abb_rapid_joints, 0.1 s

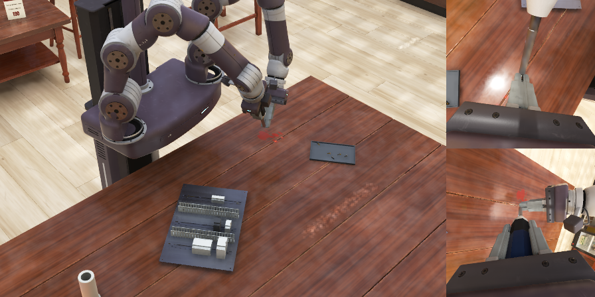R joints -33 7 29 101 50 43 -19, 323 122 214, -14 53 -84, -22 81 55, 33. L joints 34 5 46 118 57 38 18, 296 210 97, 14 -52 -84, -96 -26 0, 2. Torso joints 649. Base. Camera 1071 -1062 1218, -46 62 -64, 80 60 1
T_ROB_R: MoveAbsJ [-33.3,7.1,29.2,100.9,49.6,42.9,-19.1], vmax, fine, tool0;
T_ROB_R: g_MoveTo 32.5;
T_ROB_L: MoveAbsJ [33.7,4.6,46.0,118.0,57.0,38.1,17.7], vmax, fine, tool0;
T_ROB_L: g_MoveTo 1.8;
Set_torso [648.7];
Set_base [0.0,0.0,0.0];

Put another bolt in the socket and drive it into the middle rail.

T_ROB_R: MoveAbsJ [-33.6,7.3,29.5,100.8,50.1,42.6,-19.5], vmax, fine, tool0;
T_ROB_R: g_MoveTo 0.4;
T_ROB_L: g_MoveTo 0.1;
